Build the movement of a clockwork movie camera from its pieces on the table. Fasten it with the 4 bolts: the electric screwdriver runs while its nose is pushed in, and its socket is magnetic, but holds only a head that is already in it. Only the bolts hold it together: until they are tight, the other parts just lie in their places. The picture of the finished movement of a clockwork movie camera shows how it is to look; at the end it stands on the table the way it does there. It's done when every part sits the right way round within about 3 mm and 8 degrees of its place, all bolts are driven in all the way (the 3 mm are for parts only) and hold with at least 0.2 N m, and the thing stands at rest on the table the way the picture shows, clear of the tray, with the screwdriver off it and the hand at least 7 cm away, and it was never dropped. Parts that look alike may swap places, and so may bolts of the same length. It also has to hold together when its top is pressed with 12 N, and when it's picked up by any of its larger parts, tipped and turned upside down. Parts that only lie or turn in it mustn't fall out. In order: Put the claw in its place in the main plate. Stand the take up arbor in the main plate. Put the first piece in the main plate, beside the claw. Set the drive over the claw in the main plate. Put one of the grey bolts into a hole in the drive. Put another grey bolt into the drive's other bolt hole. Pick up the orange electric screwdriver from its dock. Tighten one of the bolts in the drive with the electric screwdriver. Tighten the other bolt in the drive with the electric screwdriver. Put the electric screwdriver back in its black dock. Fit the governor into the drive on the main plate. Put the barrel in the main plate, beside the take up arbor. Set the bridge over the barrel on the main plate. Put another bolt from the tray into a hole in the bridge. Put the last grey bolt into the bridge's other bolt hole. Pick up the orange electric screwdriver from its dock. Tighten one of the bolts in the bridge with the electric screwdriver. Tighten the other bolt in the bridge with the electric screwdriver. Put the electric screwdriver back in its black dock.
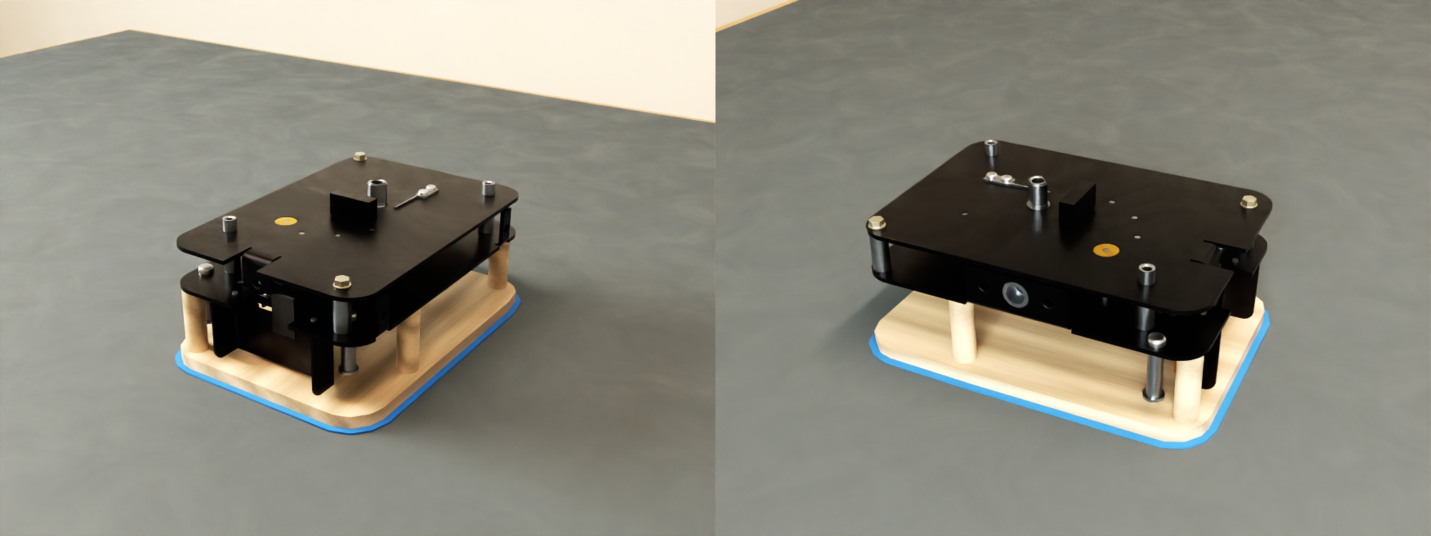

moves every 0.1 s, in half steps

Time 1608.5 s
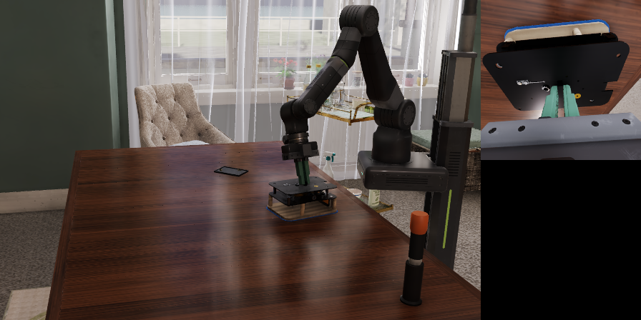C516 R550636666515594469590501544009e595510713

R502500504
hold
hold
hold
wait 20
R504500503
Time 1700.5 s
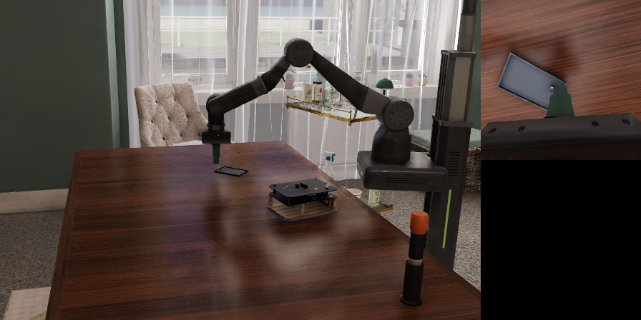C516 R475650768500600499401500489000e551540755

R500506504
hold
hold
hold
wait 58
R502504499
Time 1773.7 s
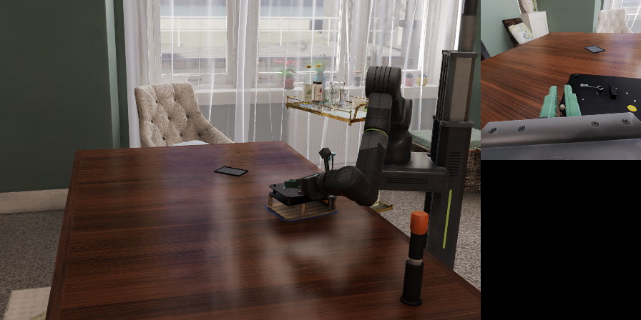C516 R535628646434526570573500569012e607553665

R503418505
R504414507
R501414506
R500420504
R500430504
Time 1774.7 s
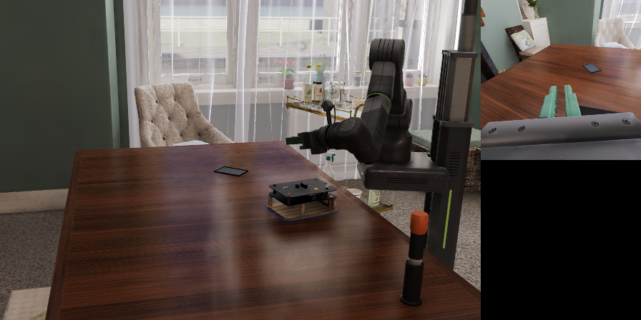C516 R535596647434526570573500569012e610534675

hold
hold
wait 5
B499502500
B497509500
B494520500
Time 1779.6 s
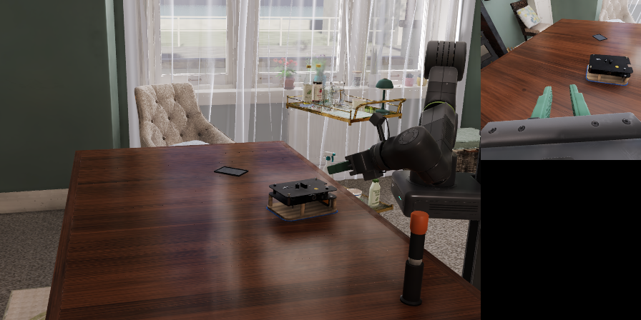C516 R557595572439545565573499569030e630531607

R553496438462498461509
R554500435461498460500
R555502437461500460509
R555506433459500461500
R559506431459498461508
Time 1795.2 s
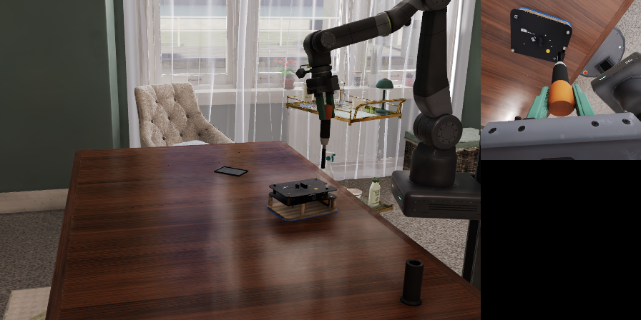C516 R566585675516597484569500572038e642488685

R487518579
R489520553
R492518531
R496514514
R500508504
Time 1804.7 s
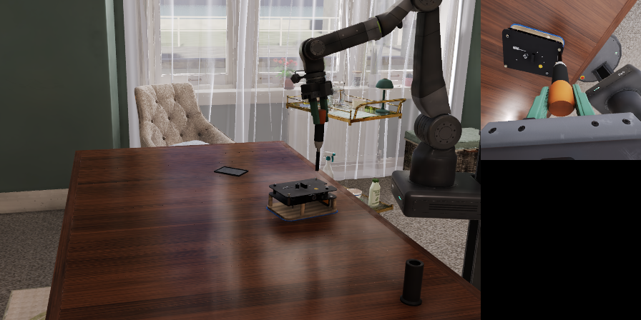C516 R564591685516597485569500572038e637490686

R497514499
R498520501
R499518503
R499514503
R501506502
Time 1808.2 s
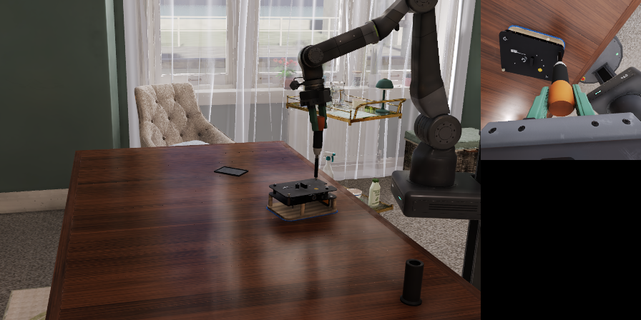C516 R564596686516597485569500573038e633490686

R500500500
R503502501
hold
R503504501
R504506500
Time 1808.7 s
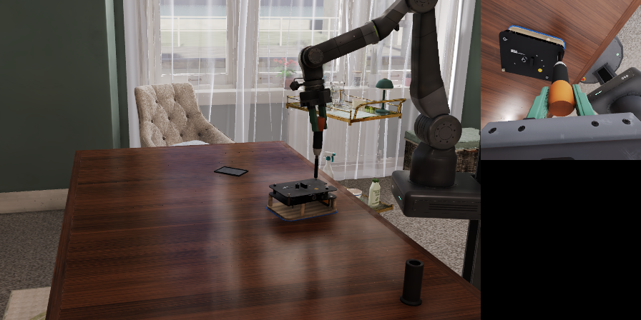C516 R563597686516597484569500573038e633490686

R504506500
hold
R504506498
hold
R502506499
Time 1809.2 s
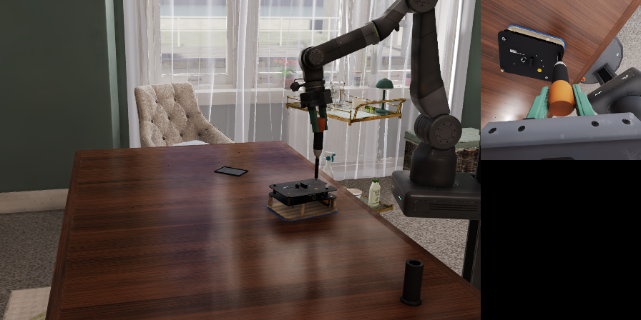C516 R564597686516598485569500573038e633490686

hold
hold
hold
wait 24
R500504500
hold
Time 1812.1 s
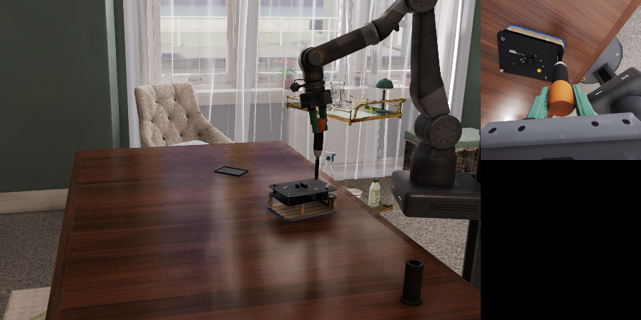C516 R564598686516597485569500573038e632491686

R500504500
R502506499
hold
R502506499
R500508500
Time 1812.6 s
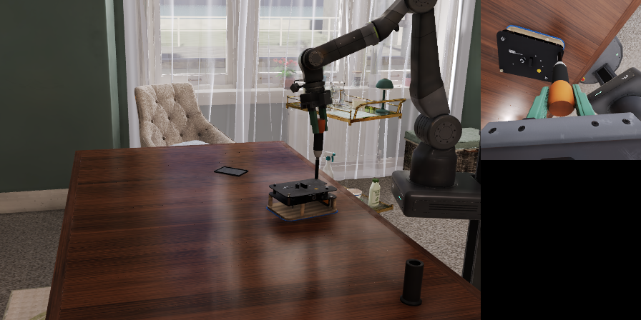C516 R564598686516597485569500573038e632491686

R499508498
R501508497
R502510499
R502510499
R502510499
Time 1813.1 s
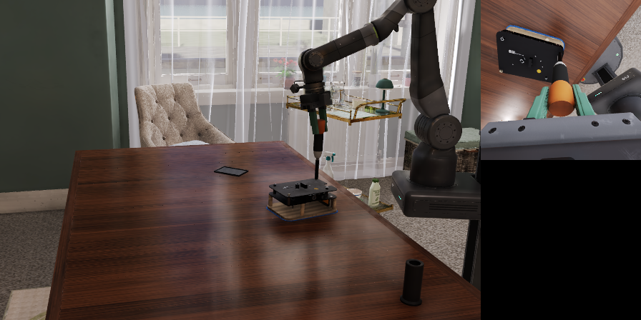C516 R564599686516597485569500573038e632491686

R501512497
R500512500
hold
R500512500
R502512499
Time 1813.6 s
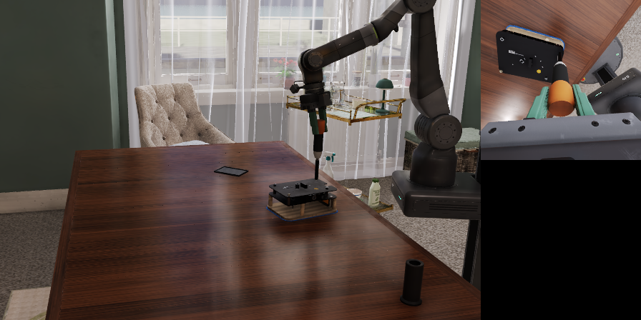C516 R564599686517597485569500573038e631491686

hold
hold
hold
hold
hold
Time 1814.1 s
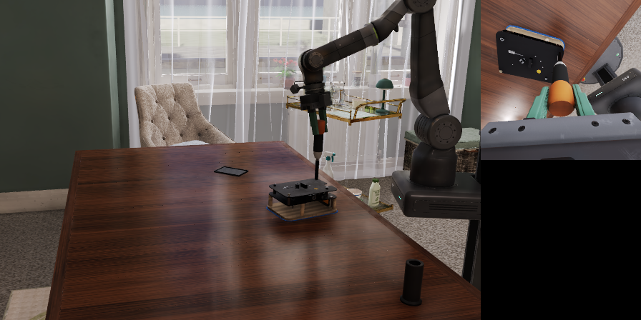C516 R564599686516597485569500573038e631491686

hold
hold
hold
hold
hold
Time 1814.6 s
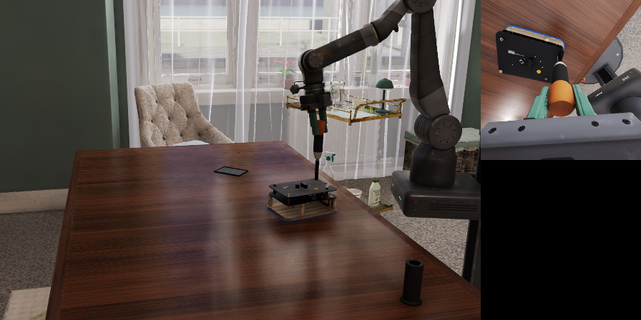C516 R564599686516597485569500573038e631491686

hold
hold
hold
hold
hold
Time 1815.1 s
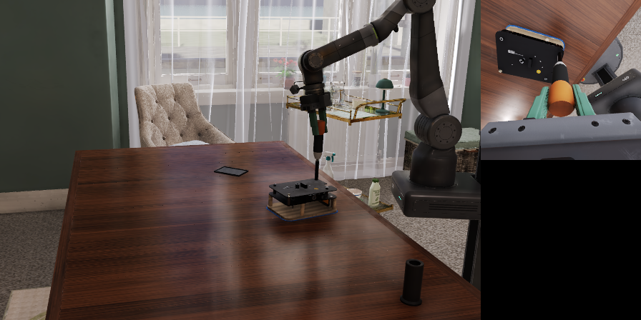C516 R564600686516597485569500573038e631491686

hold
hold
hold
hold
hold
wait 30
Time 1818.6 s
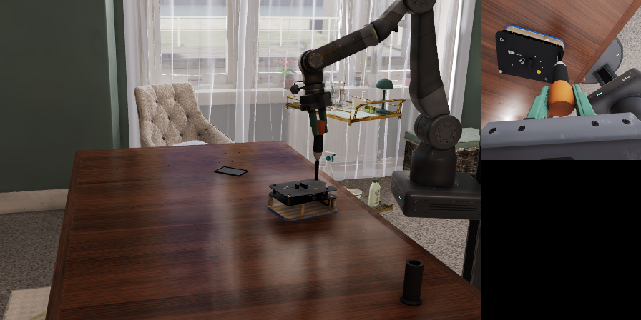C516 R564600686516597485569500573038e631491686

hold
hold
hold
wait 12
R502504499
R502500499
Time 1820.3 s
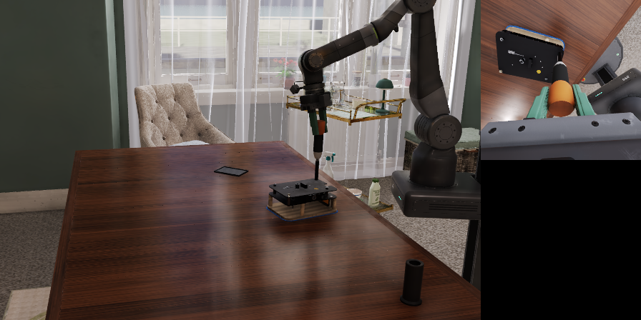C516 R564599686516597485569500573038e631491686

R502496499
R502490499
R502482499
R499470498
R495462491
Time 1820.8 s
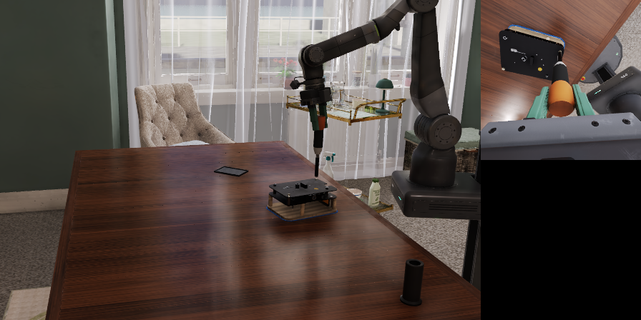C516 R564594685516597485569500572038e634490686

R485464476
R473468458
R464472440
R458474429
R455478422
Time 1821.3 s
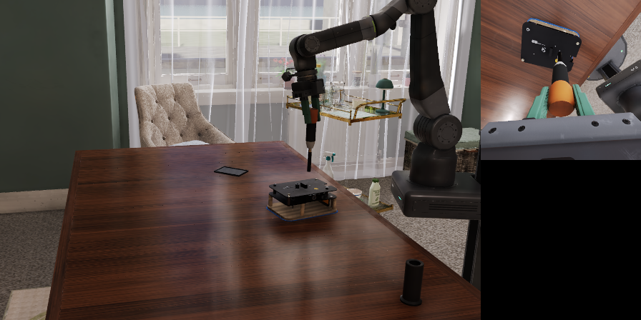C516 R554587670516598485569500573038e631491683

R449486420
R448492423
R454494425
R460500428
R465510437498500501500
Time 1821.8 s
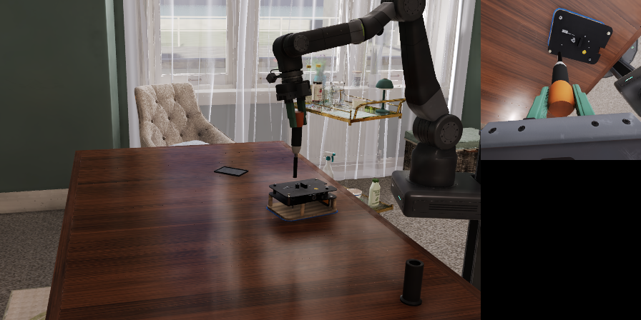C516 R541586649516597485569500573038e619496674

R475518452
R486520469
R494514485
R500508496
hold
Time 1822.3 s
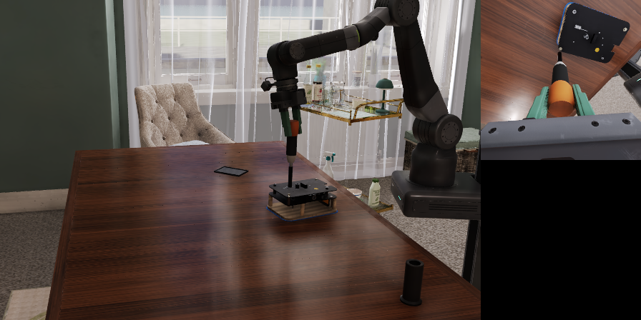C516 R538591642516597484569500573038e613500669

R504500503
hold
hold
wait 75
R502500504
R500504504
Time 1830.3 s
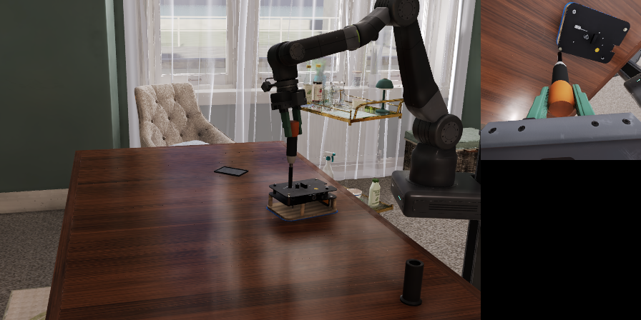C516 R538591643516597484569500573038e613500669

R499512507
R497516508
R499514507
R500508504
hold
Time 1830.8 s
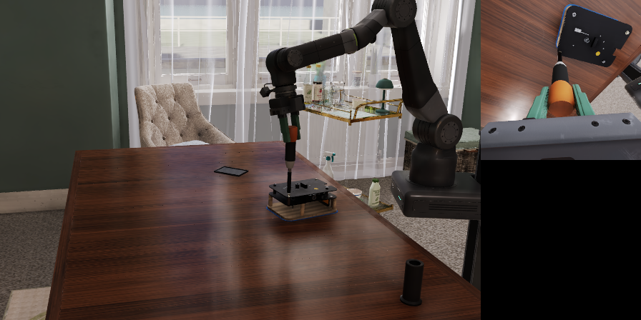C516 R537596644516597484569500573038e611501669

R501498502
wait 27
R504496503
R505496504
R505498504
R504500503
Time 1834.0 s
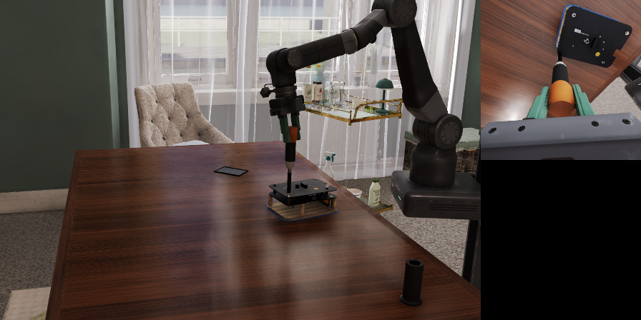C516 R537596644516597484569500573038e611501669

R504500503
R504500503
hold
R503498501
R503500501
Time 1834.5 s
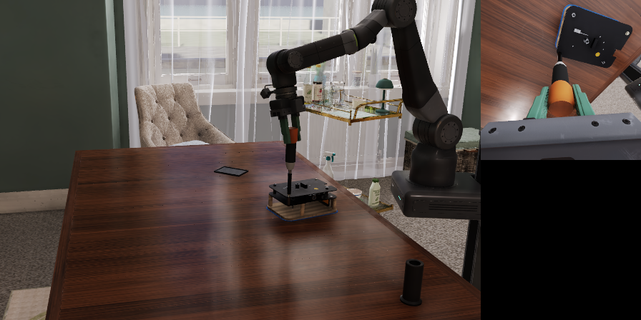C516 R537597645516597484569500573038e611501669

R502500499
R504502498
R503504501
R503504501
hold
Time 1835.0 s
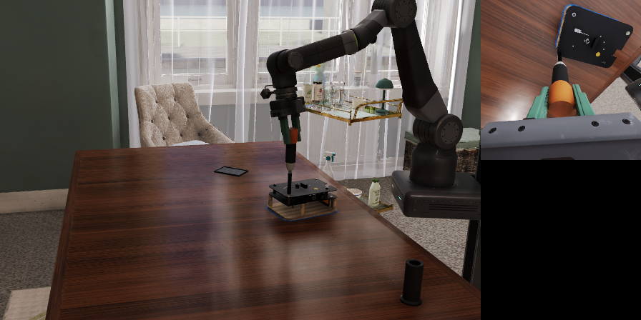C516 R537597644516597484569500573038e611501669

R502504499
hold
hold
R503504501
hold
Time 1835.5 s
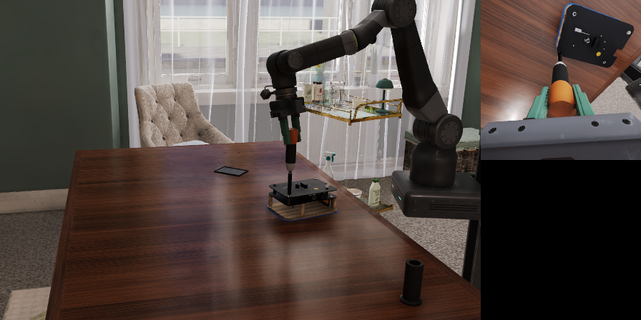C516 R537597644516597484569501573038e611501669

hold
hold
hold
hold
hold
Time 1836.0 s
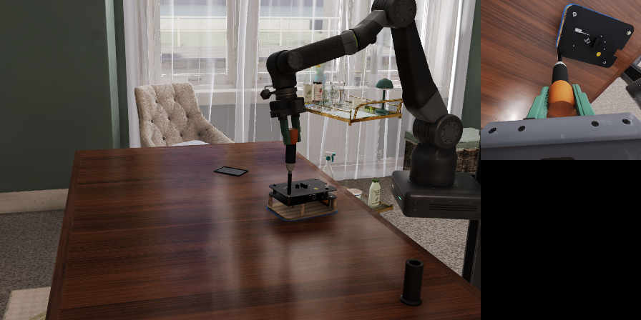C516 R537597644516597484569500573038e611501669

hold
hold
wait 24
R503502501
R503504501
R503504501
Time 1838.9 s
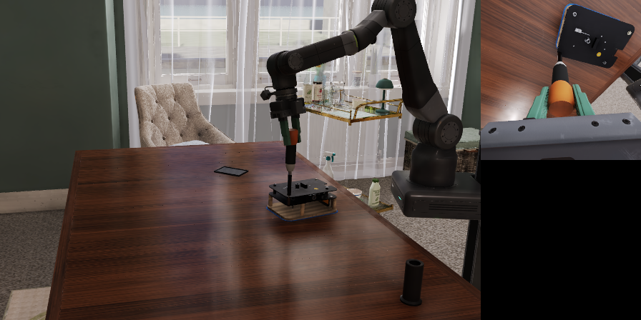C516 R537598644516597484569501573038e611501669

R504504503
R504506503
hold
R501506502
R501506502
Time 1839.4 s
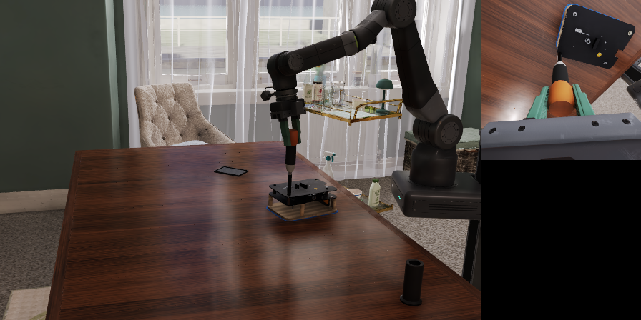C516 R537598644516597484569501573038e611501669

R501506502
R503506501
R503508501
hold
R501508502
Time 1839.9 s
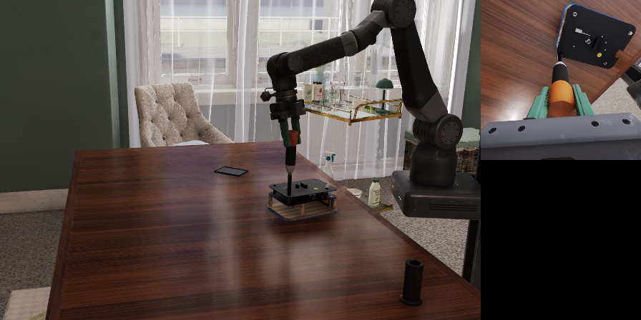C516 R537599644516597484569501573038e610501669

R502508504
R502510504
hold
hold
hold
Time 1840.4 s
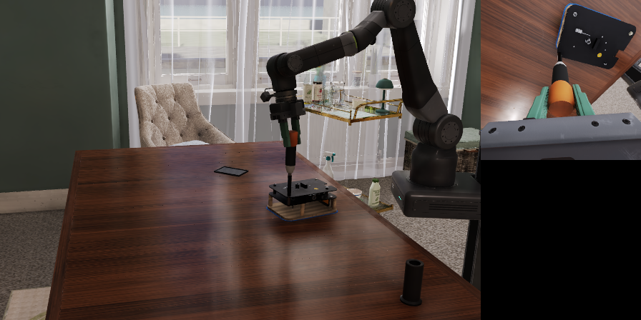C516 R537599644516597483569501573038e610501669

hold
hold
hold
hold
hold
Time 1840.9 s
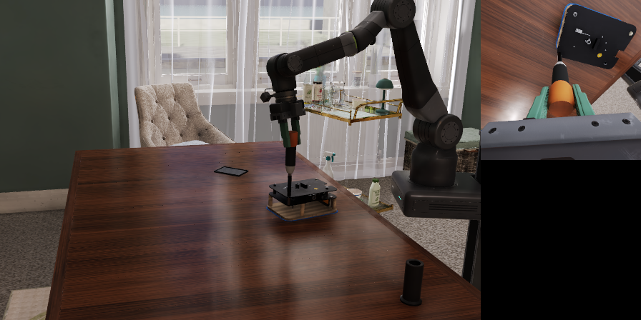C516 R537599644516597483569501573038e610501669

hold
hold
hold
hold
hold
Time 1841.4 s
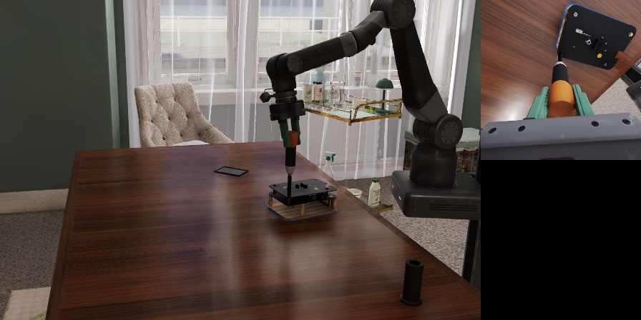C516 R537599644516597484568501573038e610501669

hold
hold
hold
hold
hold
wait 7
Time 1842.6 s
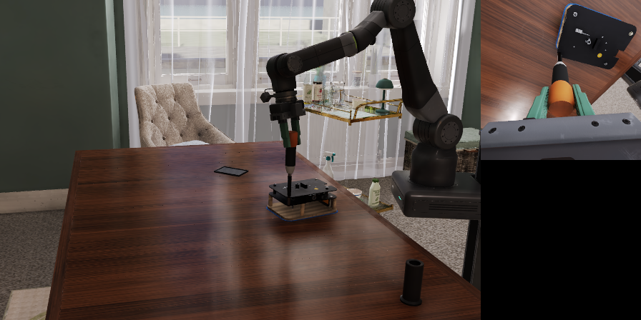C516 R537599644516597484569501573038e610501669

hold
hold
hold
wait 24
R503504501
R501500502
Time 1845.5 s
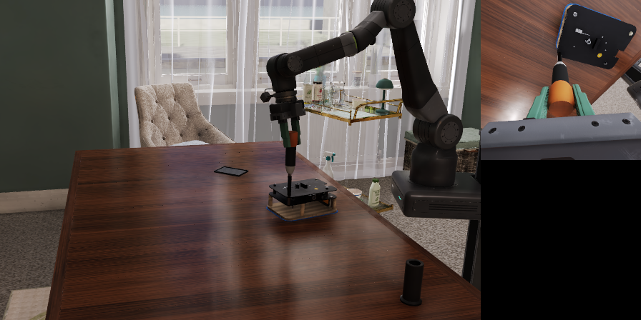C516 R537599644516597484569501573038e610501669

R501494502
R502490504
R502482504
R504470498
R508462489
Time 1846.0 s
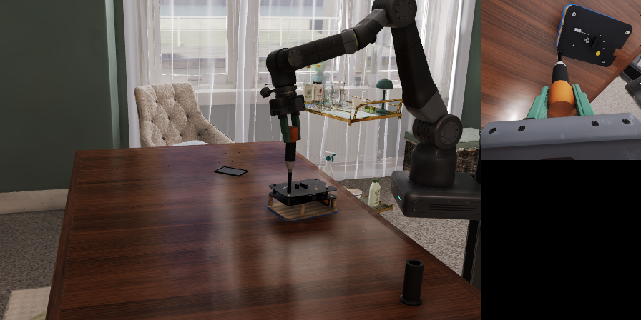C516 R537595644516597484569500572038e611501669

R517466476
R529470456
R540472438
R543474423
R542478417
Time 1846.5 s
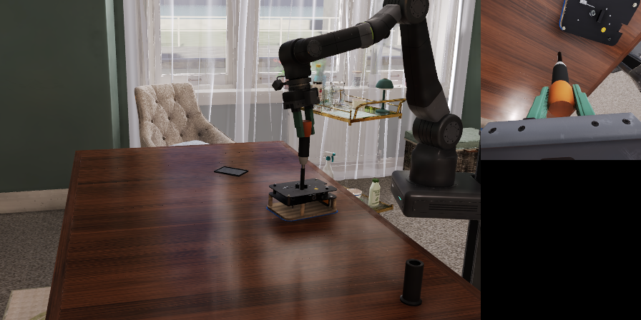C516 R546588627516597485569500573038e619498666

R544482411
R545482409
R546482411
R547484414
R546488415
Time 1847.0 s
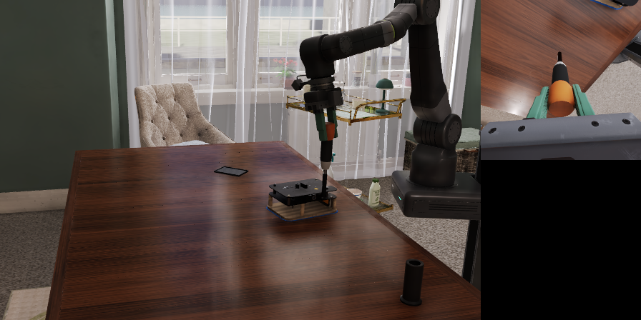C516 R558584602516597485569500573038e624498658

R545490413
R542492412
R542494412
R543496414
R546500415
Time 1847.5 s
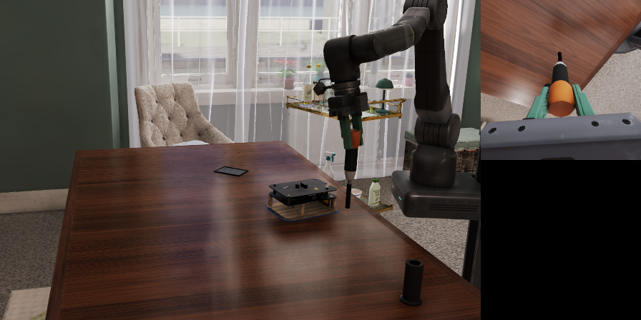C516 R570583577516597485569500573038e627501647

R547500414
R547502414
R547500412
R544500411
R540502413
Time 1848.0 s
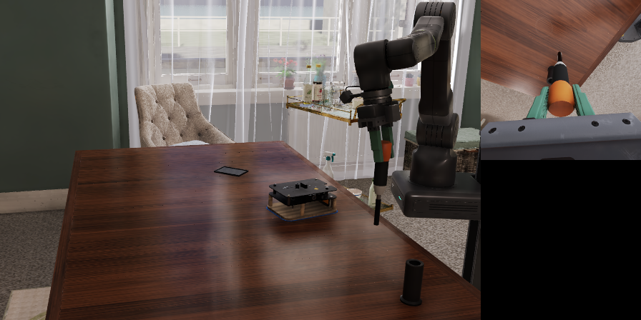C516 R582584552516597485569500573038e630507634

R541504415
R543508414
R543510419
R540508425
R534506439
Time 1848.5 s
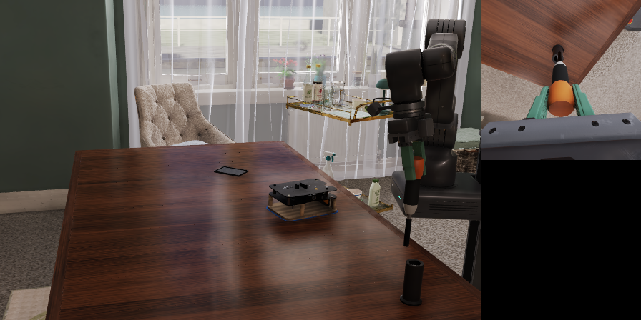C516 R594587529516597485569500573038e632518618

R522504459
R511500478
R505498493
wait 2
R499498503
hold
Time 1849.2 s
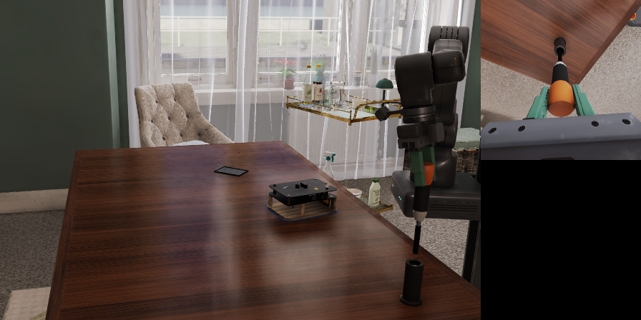C516 R596588524516597484569500573038e633522614

hold
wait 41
R502500504
R502506504
R502512504
R500518504
